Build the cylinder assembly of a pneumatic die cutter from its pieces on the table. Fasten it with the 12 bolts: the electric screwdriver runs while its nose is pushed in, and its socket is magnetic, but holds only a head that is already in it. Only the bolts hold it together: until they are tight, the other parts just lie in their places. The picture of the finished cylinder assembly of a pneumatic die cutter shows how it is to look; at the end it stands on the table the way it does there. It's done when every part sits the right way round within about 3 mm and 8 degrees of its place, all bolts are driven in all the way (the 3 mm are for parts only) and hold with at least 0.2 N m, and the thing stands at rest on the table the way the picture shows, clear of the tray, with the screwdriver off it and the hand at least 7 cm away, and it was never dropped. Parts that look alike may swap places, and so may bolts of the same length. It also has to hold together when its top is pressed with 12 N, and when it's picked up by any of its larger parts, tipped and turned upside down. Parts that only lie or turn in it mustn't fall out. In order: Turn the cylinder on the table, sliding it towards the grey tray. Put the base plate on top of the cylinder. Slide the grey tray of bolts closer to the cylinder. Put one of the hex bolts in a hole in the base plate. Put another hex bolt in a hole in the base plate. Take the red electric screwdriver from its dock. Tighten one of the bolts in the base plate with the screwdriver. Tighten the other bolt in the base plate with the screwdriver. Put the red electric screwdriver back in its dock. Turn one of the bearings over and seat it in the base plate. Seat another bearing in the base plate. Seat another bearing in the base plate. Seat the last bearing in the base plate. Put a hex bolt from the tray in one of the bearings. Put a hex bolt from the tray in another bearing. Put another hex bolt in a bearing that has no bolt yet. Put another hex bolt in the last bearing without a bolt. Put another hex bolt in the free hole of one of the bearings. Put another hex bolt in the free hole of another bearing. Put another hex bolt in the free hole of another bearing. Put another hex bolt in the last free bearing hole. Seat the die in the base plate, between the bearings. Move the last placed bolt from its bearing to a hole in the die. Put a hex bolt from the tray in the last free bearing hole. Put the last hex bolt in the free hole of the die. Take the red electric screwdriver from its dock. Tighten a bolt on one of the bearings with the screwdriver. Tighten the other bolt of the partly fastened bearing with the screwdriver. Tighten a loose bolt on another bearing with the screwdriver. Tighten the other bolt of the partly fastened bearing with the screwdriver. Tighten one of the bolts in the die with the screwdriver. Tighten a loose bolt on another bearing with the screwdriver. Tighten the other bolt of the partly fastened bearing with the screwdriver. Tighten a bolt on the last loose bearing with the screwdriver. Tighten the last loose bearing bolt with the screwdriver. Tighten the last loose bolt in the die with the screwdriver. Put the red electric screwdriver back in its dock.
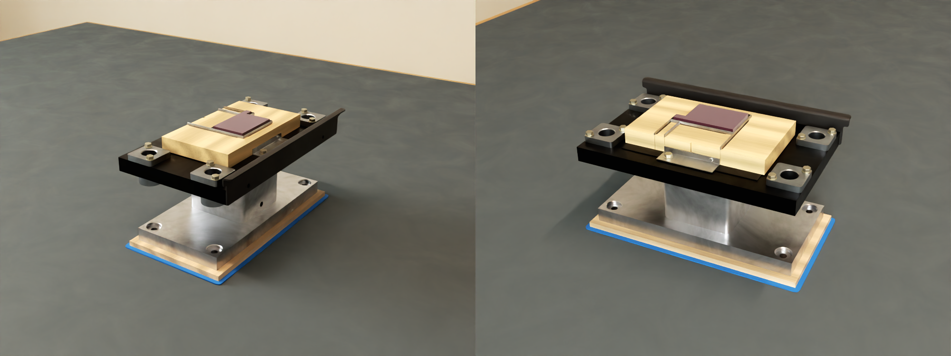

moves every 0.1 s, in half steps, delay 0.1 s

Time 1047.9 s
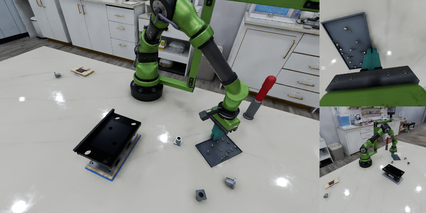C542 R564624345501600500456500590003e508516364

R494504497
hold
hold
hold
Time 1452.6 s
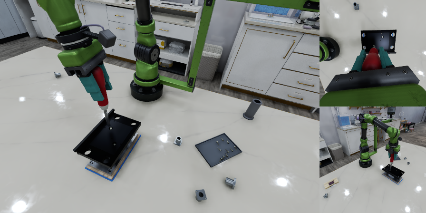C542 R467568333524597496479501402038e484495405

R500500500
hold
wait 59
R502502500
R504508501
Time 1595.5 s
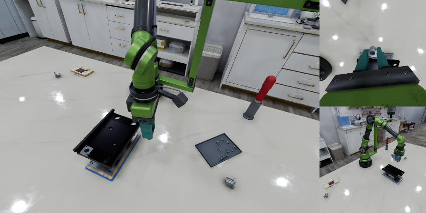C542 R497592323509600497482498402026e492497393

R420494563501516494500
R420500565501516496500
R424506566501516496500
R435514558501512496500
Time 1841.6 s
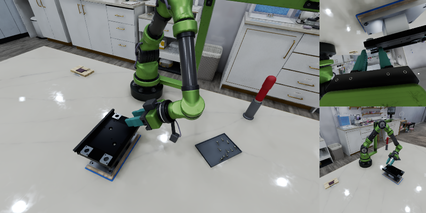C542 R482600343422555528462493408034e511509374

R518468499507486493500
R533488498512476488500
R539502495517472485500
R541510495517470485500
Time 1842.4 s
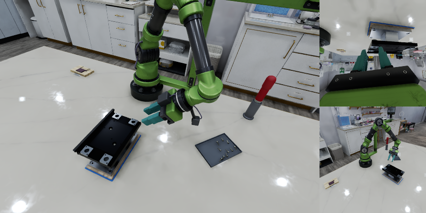C542 R496597341426566512497514401034e510504382

R543512499517472485500
R541512499515470484500
R540512501515470484500
R541512499515470484500
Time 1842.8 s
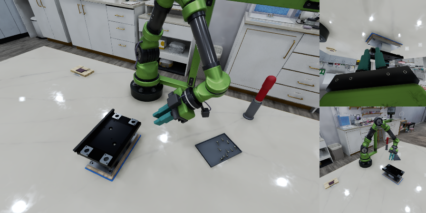C542 R505599341432573504521525405017e511504384

R543510497515472484500
R545510498515472484500
R545512498517470485500
R543514499517470485500
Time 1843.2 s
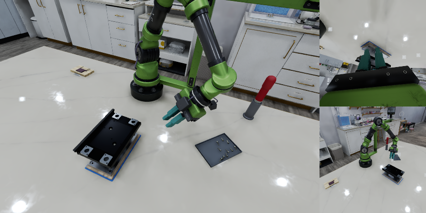C542 R515602341441580499544532416017e510503385

R542514501515472484500
R545512500515472484500
R547512500515470484500
R545510500515470484500
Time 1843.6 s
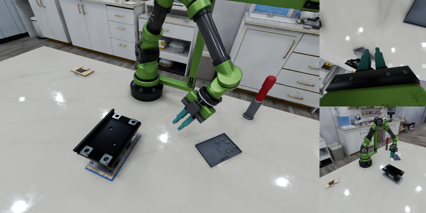C542 R523604341449586497563534430017e510504384

R545510500515470484500
R545510500517470485500
R543508499515472484500
R542508501515472484500
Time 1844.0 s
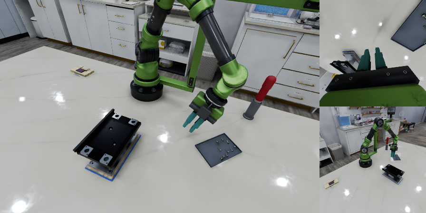C542 R534607340462592498582533454017e510504382

R544510502515470484500
R546510502515470484500
R546510502517470485500
R544512502517472485500
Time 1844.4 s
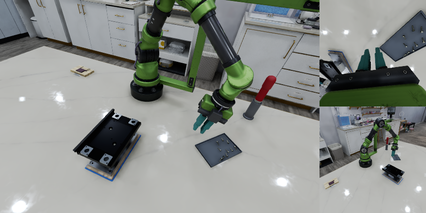C542 R544609341473596501594526477017e510506379

R542510501515472484500
R542510503515470482500
R542512503515470484500
R542512503515472484500
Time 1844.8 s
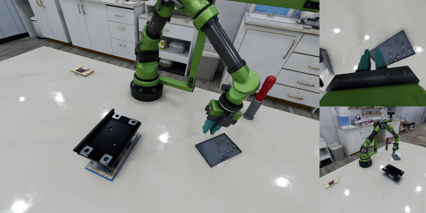C542 R553611341484598509599516501017e511509374

R540510503515472484500
R536512502515472484500
R533520499512476488500
R524528500510484491500
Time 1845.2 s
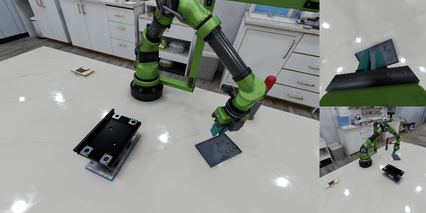C542 R562614342492598517597504523017e511514368

R512528500505492495500
R504520501
R502514500
R502508500
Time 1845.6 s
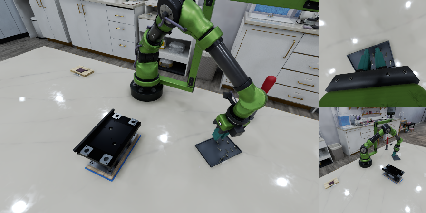C542 R564619342494598520596500529017e512519363

R500504500
hold
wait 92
R500502500500500500493
R500508502
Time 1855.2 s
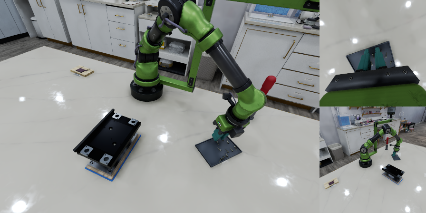C542 R564620342494598520596500528017e513519363

R495516503500502500500
R495518503
R498514502500502500500
R500508502
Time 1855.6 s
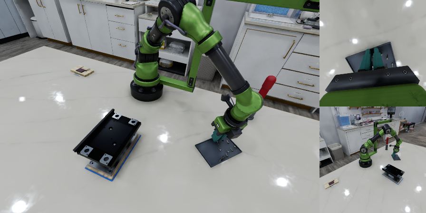C542 R564623342494598520596500528010e513520362

R500504500
hold
hold
R500500500500500500489
hold
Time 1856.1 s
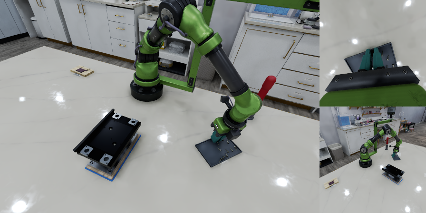C542 R564624342494598520596500527010e513520362

hold
hold
hold
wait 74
R500492498
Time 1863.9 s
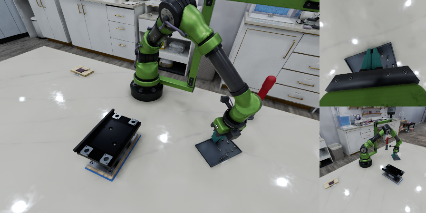C542 R564624342494598520596500527005e513520362

R499474494
R490458486503496505500
R467454480512490512500
R445460478519486519500
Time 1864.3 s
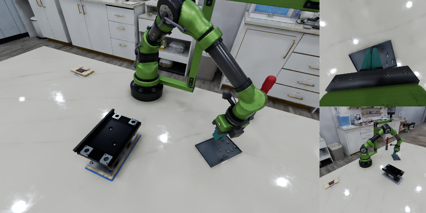C542 R563619341493598521596501528005e512519363

R432474480521482522500
R430482484521480522500e495518481
R428484482520480524500
R428484480520480524500
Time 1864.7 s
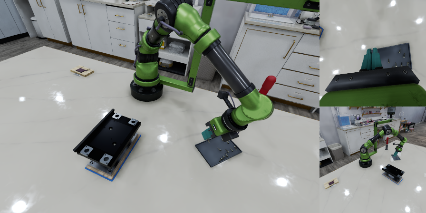C542 R548611336473590534590511543005e511521361

R428486480522482524500
R426486481522482524500
R428484482521480522500
R430480482521480522500
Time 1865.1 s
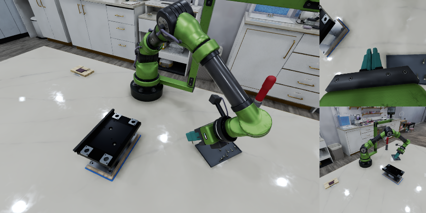C542 R532608332453578542580517557005e512525358

R426480479520480524500
R425480477520480524500
R429482476523480522500
R431482476523480522500
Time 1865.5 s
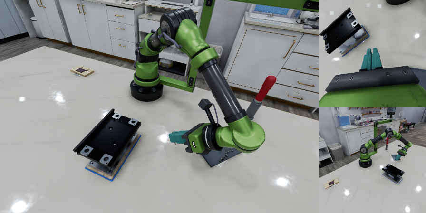C542 R516604327435562545568520571005e514528356

R431482476521480522500
R431480474520480524500
R432478472520480524500
R434478470521480522500
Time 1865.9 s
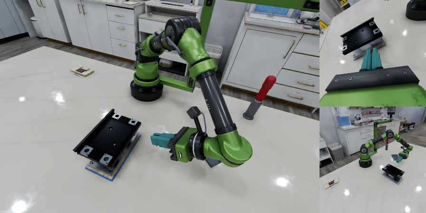C542 R502600322422545543555518581005e517532355

R434482472523480522500
R433484474521480522500
R431484474521480522500
R431482474520482524500
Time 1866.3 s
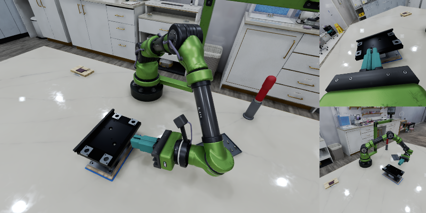C542 R486595316409522535538511592004e519535354

R438480471520482524500
R444484470519482519500e491510490
R453494478517484517500
R466506488512488512500
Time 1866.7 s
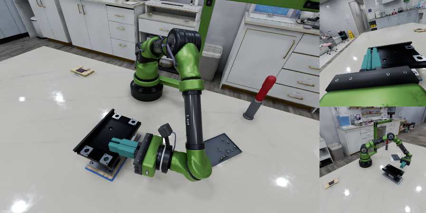C542 R473592309403502524524502597004e519538352

R479514494505494507500
R490516498502498502500
R496512499
R498508500
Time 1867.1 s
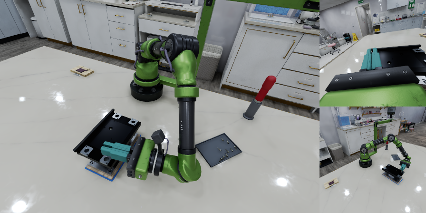C542 R469594308402496520520499598004e518540350

hold
hold
R500500500
hold
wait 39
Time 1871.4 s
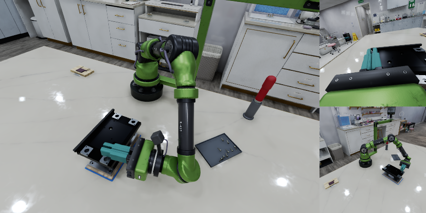C542 R468595308402496520520499598004e517541350

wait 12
R498502500
hold
hold
R500502500
R500504500
R500504500
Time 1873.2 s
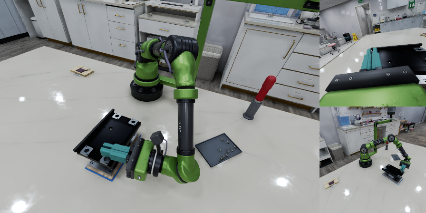C542 R468596308402496520520499598004e517541350

R500504500
R500506500
R500500500
hold
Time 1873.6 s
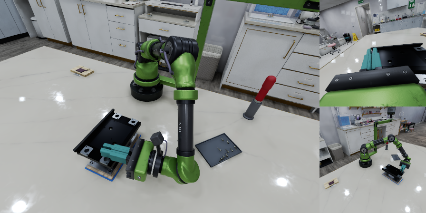C542 R468596308402496520520499598004e517542350

hold
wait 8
R500502498
hold
R502502498
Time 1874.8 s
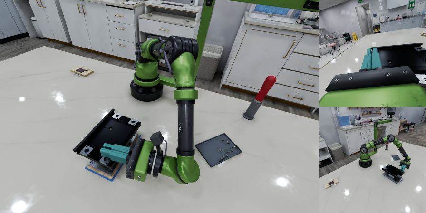C542 R468596308402496520520499598004e517542350

hold
R504502501
R502502502
R501502504
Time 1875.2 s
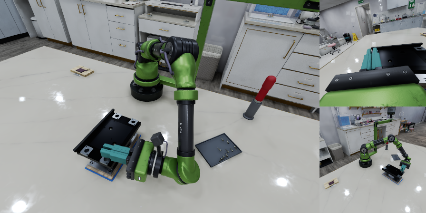C542 R468596308402496520520499598004e517542350

R499502504
R497502504
R496502501
R496502499
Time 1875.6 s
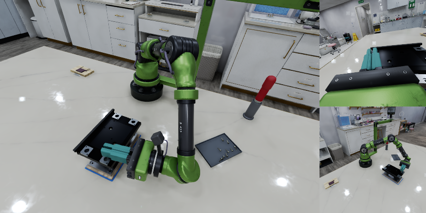C542 R468596308402496520520499598004e517541350

R498502498
R501502496
hold
R502502498
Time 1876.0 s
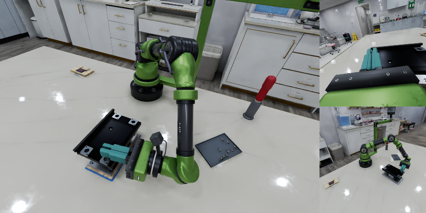C542 R468596308402496520520499598004e517542350

R504502501
hold
R502502500
hold
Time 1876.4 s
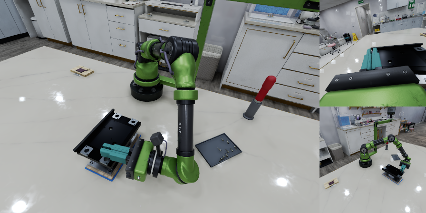C542 R468596308402496520520499598004e517542350

hold
hold
hold
Re569520524
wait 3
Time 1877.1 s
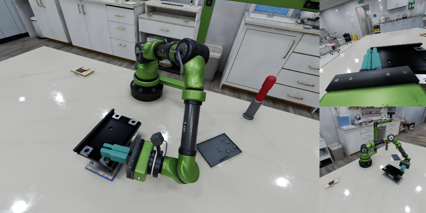C542 R468596308402496520520499598004e526544353

hold
R498502500
R498504500
R500506500
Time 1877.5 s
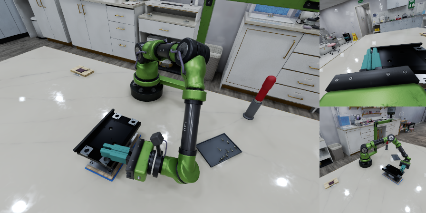C542 R468596308402496520520499598004e526544353

R500506498
R500506498
hold
hold
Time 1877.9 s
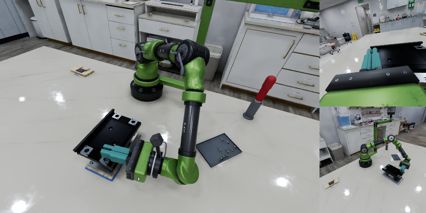C542 R468598308402496521521499598004e526545352

hold
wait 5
R500500498500498500514
R500500498500498500507
hold
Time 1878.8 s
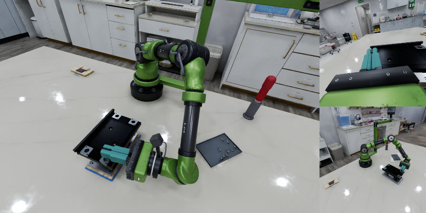C542 R468598308402496520520499598004e526545352

hold
hold
hold
hold
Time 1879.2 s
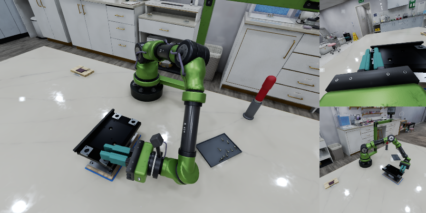C542 R468598308402496520520499598011e526545352

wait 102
R508486499
R520466499
R538464494505494495500e505470517
R553476489510486488500e499462518
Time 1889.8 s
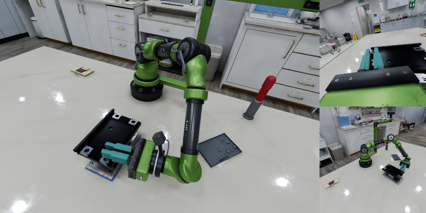C542 R470594308402496520520499598011e527543354

R559492490513482482500e493460517
R556506491516478480506
R556514491518476479500e493468517
R560516492518476479500
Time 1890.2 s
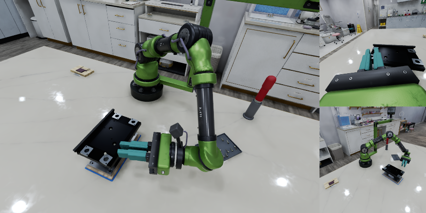C542 R482592306400507507506488599011e526535358

R560514494518478479500e492474513
R563512497518478479500e486474510
R563510499516476476500
R563512501516476476500
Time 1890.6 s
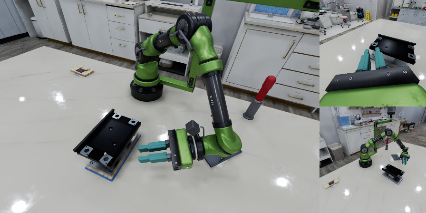C542 R495595305403523492486475596017e524529361

R564514503518476479500
R566516505518476479500
R568516508516478478500
R565516509516478478500
